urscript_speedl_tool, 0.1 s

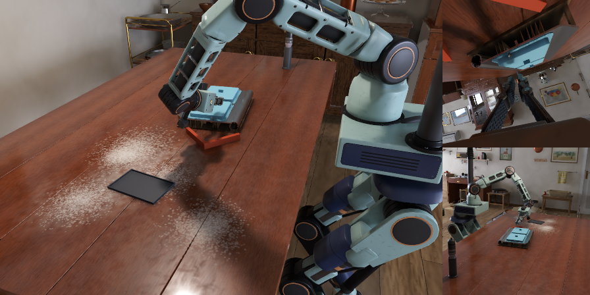R -17 453 1125, 37 37 85, -90 -8 43, 10. Base. Camera 554, 0 49 87, 100 0 0

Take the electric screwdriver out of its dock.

speedl(in_tool([-0.155, 0.017, 0.139, 0.83, 0.35, 0.90]), a=5)
rq_move(162)
set_base([0.000, 0.000, 0.00])
